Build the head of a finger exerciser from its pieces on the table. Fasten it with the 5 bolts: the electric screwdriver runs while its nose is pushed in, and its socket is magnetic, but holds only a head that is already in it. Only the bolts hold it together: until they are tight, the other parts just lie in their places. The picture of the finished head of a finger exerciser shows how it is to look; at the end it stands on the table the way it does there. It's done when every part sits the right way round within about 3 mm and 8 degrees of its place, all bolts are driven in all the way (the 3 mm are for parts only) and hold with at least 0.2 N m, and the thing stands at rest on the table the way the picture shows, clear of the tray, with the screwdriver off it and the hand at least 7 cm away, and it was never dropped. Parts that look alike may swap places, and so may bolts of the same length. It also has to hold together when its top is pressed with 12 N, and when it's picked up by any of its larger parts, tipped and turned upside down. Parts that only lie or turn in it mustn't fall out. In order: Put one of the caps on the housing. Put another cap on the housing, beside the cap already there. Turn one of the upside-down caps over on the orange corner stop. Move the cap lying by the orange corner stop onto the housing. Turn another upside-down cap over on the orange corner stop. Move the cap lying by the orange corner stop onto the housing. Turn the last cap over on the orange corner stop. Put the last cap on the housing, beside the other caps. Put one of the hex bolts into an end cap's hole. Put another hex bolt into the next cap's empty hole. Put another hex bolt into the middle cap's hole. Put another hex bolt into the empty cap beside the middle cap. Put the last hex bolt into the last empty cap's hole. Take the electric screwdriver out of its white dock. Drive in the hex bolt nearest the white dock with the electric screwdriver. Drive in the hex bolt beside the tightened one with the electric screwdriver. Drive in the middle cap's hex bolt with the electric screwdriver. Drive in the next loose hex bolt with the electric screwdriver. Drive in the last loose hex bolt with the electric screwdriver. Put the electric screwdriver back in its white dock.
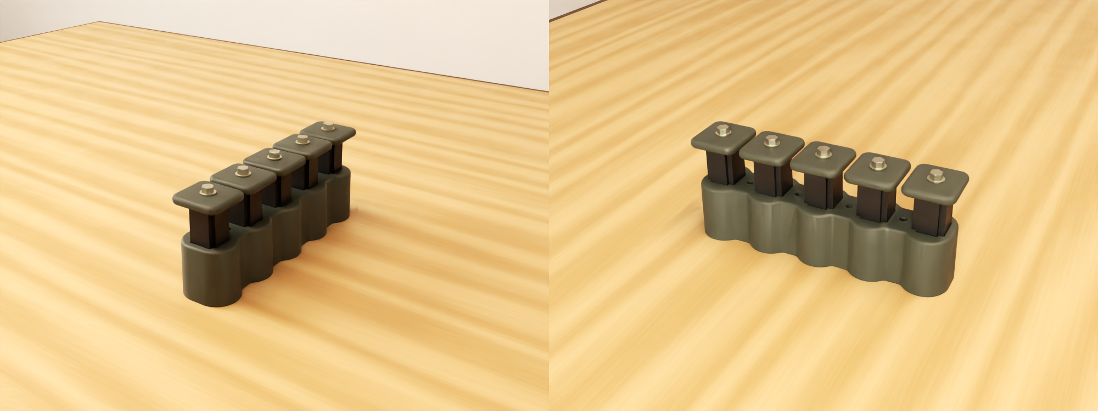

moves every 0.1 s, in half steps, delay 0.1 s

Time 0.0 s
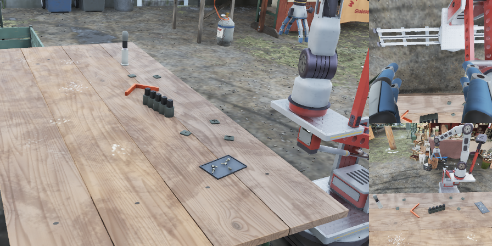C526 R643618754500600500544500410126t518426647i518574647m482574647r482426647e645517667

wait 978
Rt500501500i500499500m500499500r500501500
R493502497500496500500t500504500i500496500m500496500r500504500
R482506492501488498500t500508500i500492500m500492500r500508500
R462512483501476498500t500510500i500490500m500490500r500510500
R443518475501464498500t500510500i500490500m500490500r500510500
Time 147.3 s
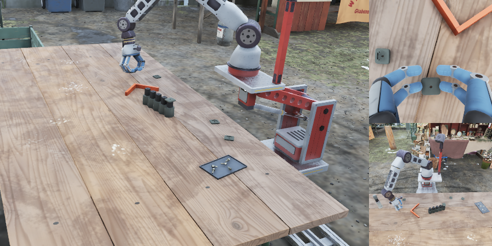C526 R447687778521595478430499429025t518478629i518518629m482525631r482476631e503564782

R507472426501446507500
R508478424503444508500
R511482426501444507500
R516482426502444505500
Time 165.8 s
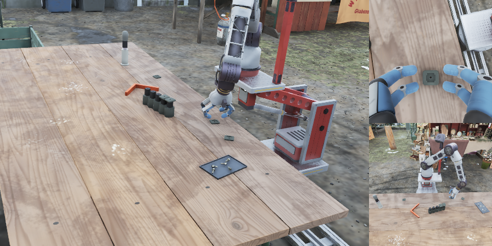C526 R548689662489591539596501526047t518469631i518531631m482531630r482469630e569553689

hold
hold
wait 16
R499502502
R498506504
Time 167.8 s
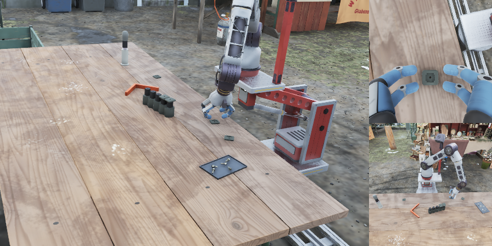C526 R548689662489591539597500526047t518469631i518531631m482531630r482469630e569554689

R497510507
R498516510
R497518512500502500500
R496520514
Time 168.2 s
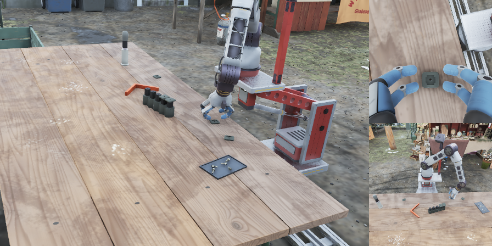C526 R548691664489591539597500526047t518469631i518531631m482531630r482469630e568555688

R495518511
R498518505
R499512502
R499506502i500499500m500499500r500500501
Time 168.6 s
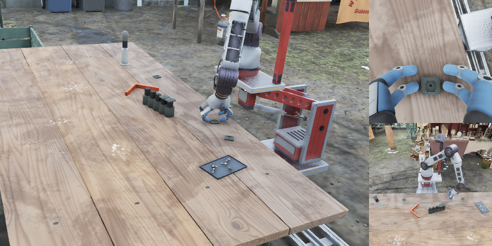C526 R547695666489591539597500525047t518469631i518531631m482531630r482469630e567557687

Rt500503500i500495500m500496501r500504501
R500504500t500504500
R500504500i500495500m500495501r500505501
Rt500505500i500496500m500495500r500505500
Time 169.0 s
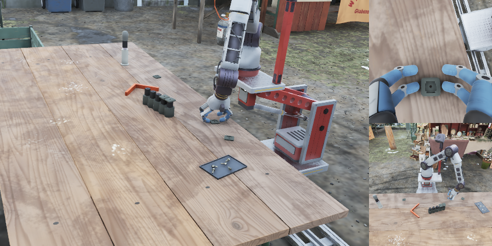C526 R547696666489591539597500525041t518471631i518528631m482529630r482470630e567557687

Ri500497500m500495500r500505500
Rt500500499m500499500r500501500
Rt500501499i500495498m500496499r500504499
Rt500501499i500495498m500496499r500505499
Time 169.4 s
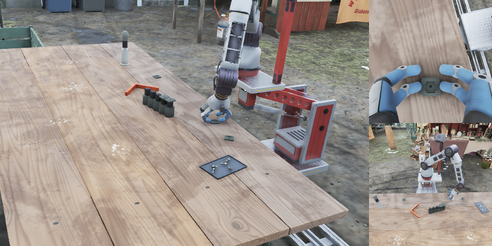C526 R547696666489591539597500525033t518475631i518524631m482526630r482474630e567557687

Rt500503499i500495498m500495499r500506499
Ri500498500r500504500
R500500500i500498500m500495499r500505499
R500498500
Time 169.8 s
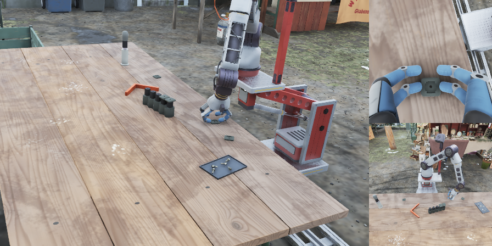C526 R547696666489591539597500525026t518477629i518519629m482525630r482475630e567557687

R500492500
R500484500
R500478500
R500476500
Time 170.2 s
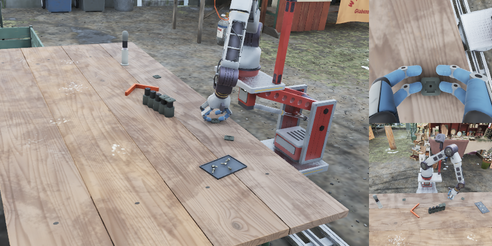C526 R547694666489591539597500525025t518477629i518518629m482525630r482475630e567556688

R500478500
R500484500
R500492500
hold
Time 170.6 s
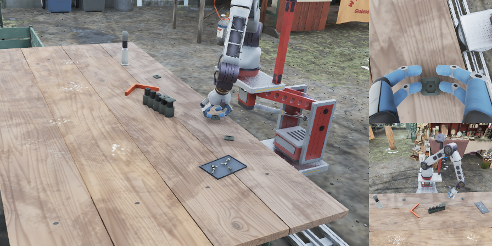C526 R547690666489591539597500525024t518477629i518518629m482524630r482475630e568553690

hold
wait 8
R498498504500504500500
R493496510500510500500
R485494519500522500500
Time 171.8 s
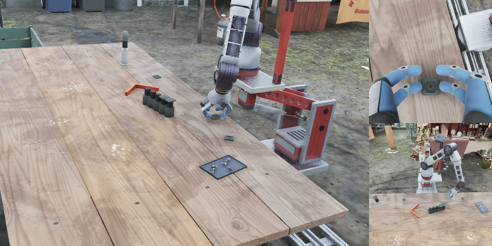C526 R547689666490591540597500524024t518477629i518518629m482524630r482475630e568553690

R479490528500534500500
R470486537500546500500
R465484543500554500500
R463484549501558498500
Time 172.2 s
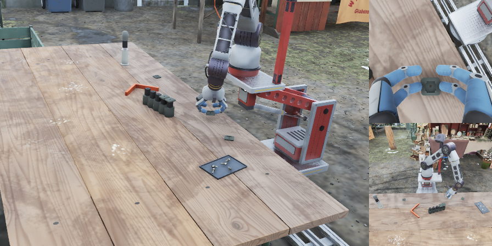C526 R542687672500591541600501498024t518477629i518518629m482524630r482475630e562551694

R466484551501558498500
R464484550500558500500
R462484546502558501500
R461486544503558499500
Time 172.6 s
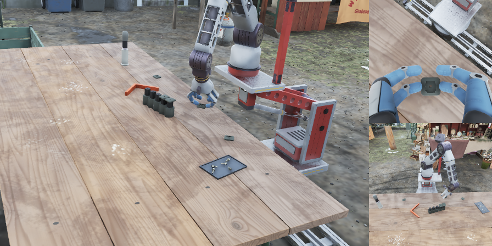C526 R535684682517591537591500458024t518477629i518518629m482524630r482475630e552548702

R463488543501556498500
R463490543501556498500
R461490542503558499500
R460490541503558497500
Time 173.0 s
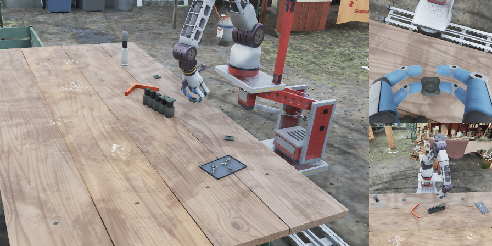C526 R528681691532591528566500425024t518477629i518518629m482524630r482475630e543546711

R461488542502558496500
R459490543502558495500
R457490542502558495500
R456492539501556492500
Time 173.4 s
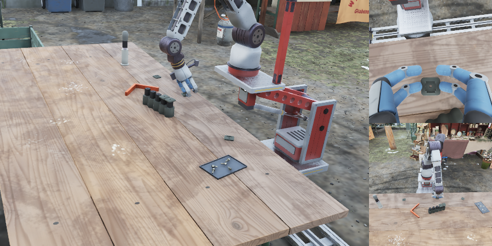C526 R520679699543589514530500405024t518477629i518518629m482524630r482475630e535544721

R458488540501556492500
R457490542500556491500
R454488543500558491500
R454490543499556488500
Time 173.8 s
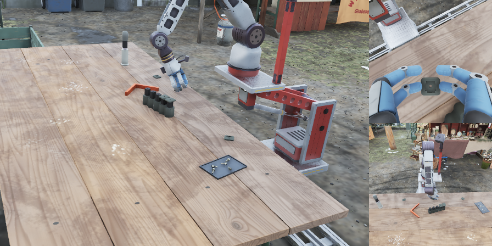C526 R511677706550586495490500400024t518477629i518518629m482524630r482475630e527544732

R458490540497556488500
R456492539493554486500
R453492540491554485500
R451494541491550485500
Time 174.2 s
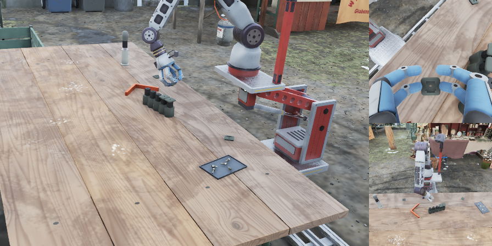C526 R501675715551580469448500414024t518477629i518518629m482524630r482475630e519546748

R454496543489548486500
R458496540488546488500
R459494538486544487500
R463494534485540489500
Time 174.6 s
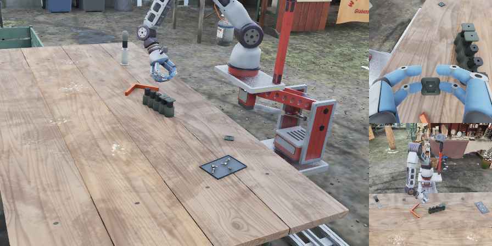C526 R492673721546573449426500433024t518477629i518518629m482524630r482475630e515548757

R465496535485538489500
R470496533484536491500
R466500531484536493500
R469500530484534493500
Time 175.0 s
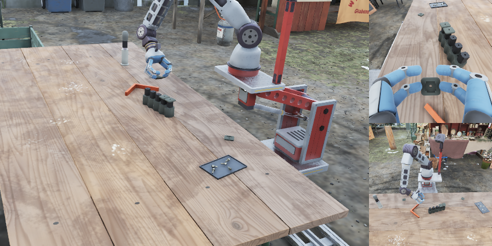C526 R485672728535563431411500455024t518477629i518518629m482524630r482475630e512551768

R471500531483530494500
R475498531483528494500
R476498529482528496500
R477498527482528496500
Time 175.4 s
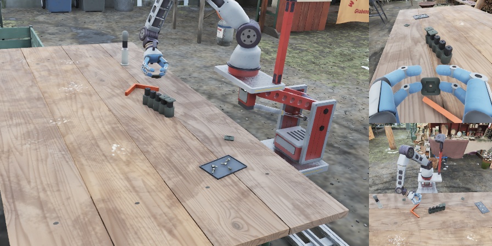C526 R479672733521553418403500475024t518477629i518518629m482524630r482475630e509555778

R478498525479528497500
R480500524481528498500
R480500524481526498500
R480502524480524500500
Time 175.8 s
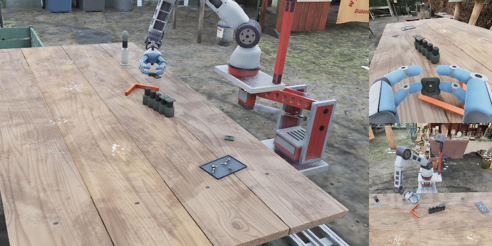C526 R474671738505541409400500494024t518477629i518518629m482524630r482475630e508558786

R482504525480522500500
R485502524481522503500
R486502522481524503500
R486502520481522503500
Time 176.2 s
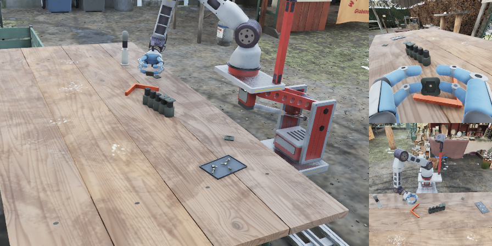C526 R469671743490529405401500510024t518477629i518518629m482524630r482475630e506563793

R489504519484518502500
R491502516488514503500
R495500511492510503500
R497500507
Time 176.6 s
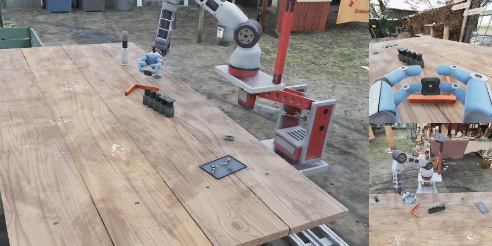C526 R467671746478518404403500522024t518477629i518518629m482524630r482475630e504568798

hold
hold
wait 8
R500502500
R500508500
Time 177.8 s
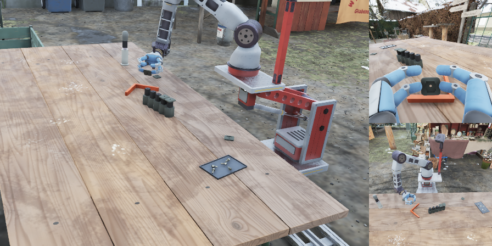C526 R467671747477518404403500523024t518477629i518518629m482524630r482475630e504569799

R500516500500502500500
R501532498
R503546499
R501556498
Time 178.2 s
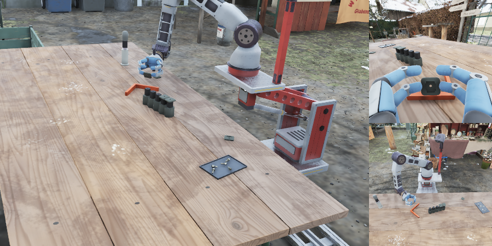C526 R467676747476518404403500524024t518477629i518518629m482524630r482475630e502572799

R501554498
R500544496
R499530497
R501516498
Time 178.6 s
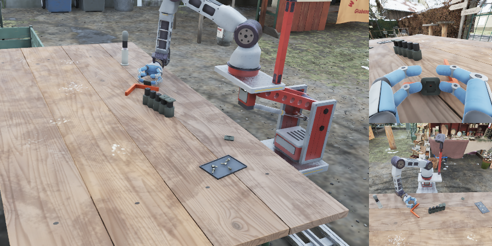C526 R467686746476517404403500524024t518477629i518518629m482524630r482475630e498581801

R501508498
hold
hold
R500500500
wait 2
Ri500501500
Rt500497501i500505501m500500499r500501499
Rt500493501i500511501m500505500r500496500
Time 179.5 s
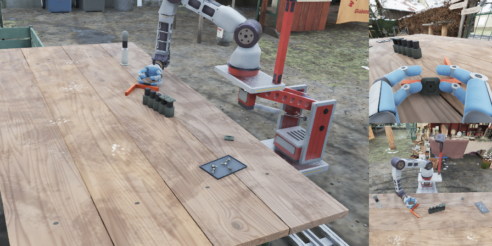C526 R467688746476518404403500524025t518477629i518518629m482524630r482475630e497583800

Rt500492502i500512502m500507501r500493501
Rt500494501r500493501
hold
Ri500502500
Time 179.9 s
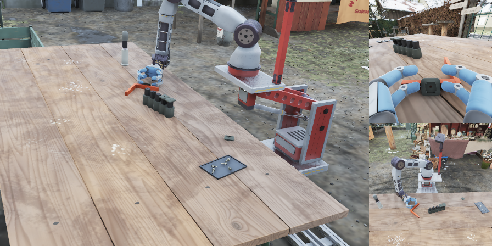C526 R467687746476518404403500524044t518470631i518529631m482530631r482470631e497583800

hold
hold
R500496500
R500492496
R497490488
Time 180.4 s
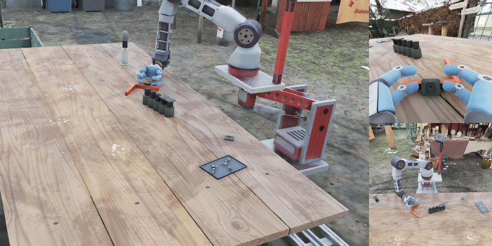C526 R467687746476518405403500524047t518469631i518531631m482531631r482468631e497583800

R495490478
R493492473
R493496471t500502500i500497500m500497500r500502500
R495500478t500505500i500494500m500493500r500506500
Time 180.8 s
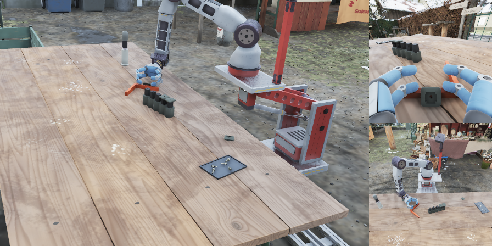C526 R466685742476518404403500524047t518469631i518531631m482531631r482468631e497581797

R496500485t500508500i500490500m500490500r500509500
R497500492t500510500i500489500m500489500r500511500
Rt500510500i500488500m500489500r500512500
Rt500508500i500495500m500495500r500505500
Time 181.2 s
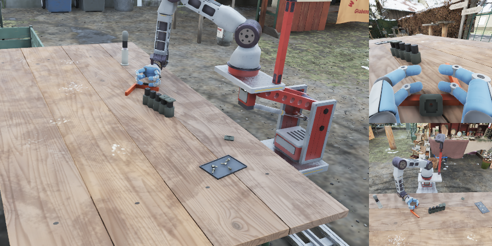C526 R465685739476518404403500524027t518478631i518521631m482521631r482478631e496581794

R501502507t500506500i500495500m500495500r500505500
R504500515t500496499i500497499m500497499r500503499
R505500522t500498498i500492497m500492497r500508497
R508498526t500499498r500508497
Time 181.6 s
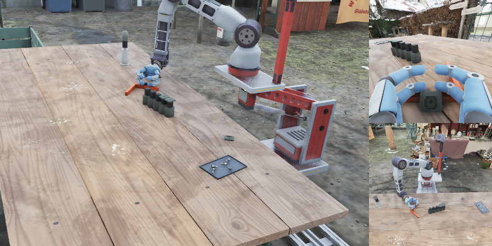C526 R466685741476518405403500524017t518482630i518515630m482515631r482484631e496581795

R507498529t500502499
R508494530t500503500
R508494530
R507494527t500503501i500505502m500505502r500495502
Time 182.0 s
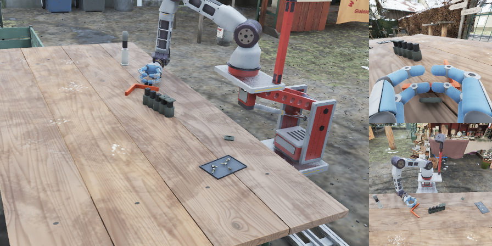C526 R467685746476518405403500524009t518484629i518509628m482509628r482491628e498581800

R505496524t500502501
R504496515i500505502
R502498510m500502501r500498501
hold
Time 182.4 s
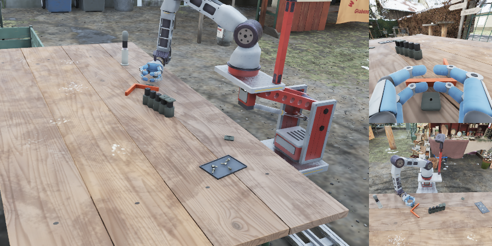C526 R468684751476518405403500524012t518486630i518513630m482513630r482487630e500580804

R499500502
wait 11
Rt500498500i500502500m500502500r500498500
R502500501505502498500t500495500i500505500m500506500r500494500
R502500501513502495500t500492500i500508500m500509500r500491500
R502500501525500494500t500489501i500510500m500511500r500489500
